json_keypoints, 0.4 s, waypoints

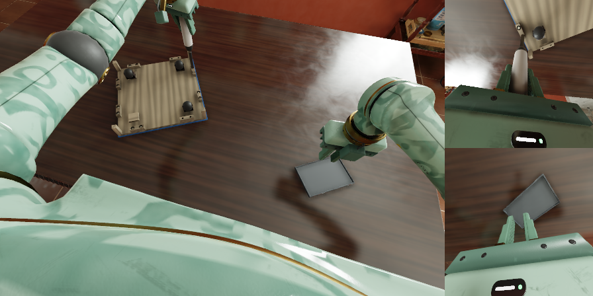R 408 -188 863, 0 0 -100, 9 -100 0, 20. L 693 306 935, 32 -5 -95, 17 99 0, 30. Base. Camera 137 18 1321, 42 13 -90, 29 -96 0
{"right": {"points": [407.4, -188.6, 983.0, 406.2, -168.7, 863.0, 409.7, -208.2, 862.9]}, "left": {"points": [655.1, 312.9, 1048.4, 697.7, 330.7, 934.9, 689.2, 281.8, 934.9]}, "base": [0.0, 0.0, 0.000]}

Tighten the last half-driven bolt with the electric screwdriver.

{"right": {"points": [408.3, -188.1, 983.2, 407.0, -168.2, 863.3, 410.5, -207.7, 863.2]}, "left": {"points": [652.0, 310.9, 1063.3, 691.4, 314.2, 949.6, 688.1, 294.5, 949.6]}, "base": [0.0, -0.5, 0.000]}
